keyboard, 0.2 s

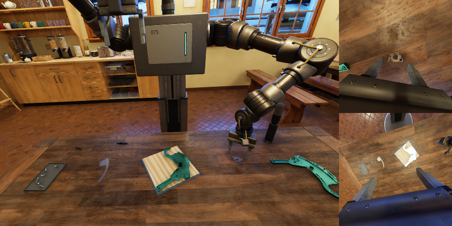R -150 30 556, 0 100 0, 100 0 -4, 110. L 303 539 535, -1 100 -1, -84 0 55, 67. Base. Camera 572, -2 49 87, 100 5 0

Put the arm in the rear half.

L> f8 x14
